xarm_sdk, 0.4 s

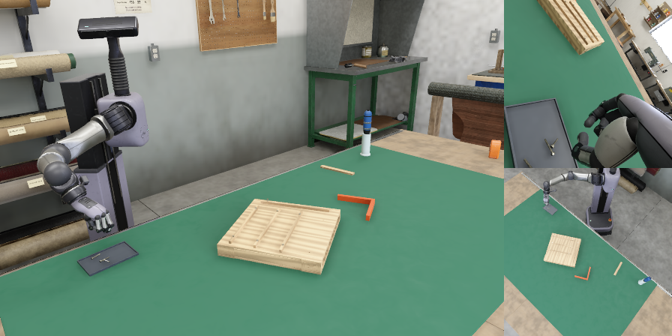R 225 -675 94, 0 0 -100, 97 -26 0, 3, tips 14 28 90, 15 51 92, 5 36 63, -8 34 55. Base. Camera 773 -1598 654, -11 92 -37, 99 10 -4
arm.set_servo_cartesian([225.1, -674.8, 93.6, 179.9, 0.0, 75.1])
arm.set_gripper_position(29)
arm.move_thumb(14.2, 28.3, 90.1)
arm.move_index(15.2, 51.1, 91.9)
arm.move_middle(5.1, 36.1, 62.6)
arm.move_ring(-8.3, 33.9, 55.4)
base.move(0.0, 0.0, 0.0)

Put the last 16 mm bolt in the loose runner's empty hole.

arm.set_servo_cartesian([220.9, -675.8, 79.6, 180.0, -0.2, 56.8])
arm.set_gripper_position(31)
arm.move_thumb(14.1, 28.4, 90.1)
arm.move_index(14.9, 51.2, 91.2)
arm.move_middle(5.1, 36.2, 62.8)
arm.move_ring(-8.3, 33.9, 55.7)
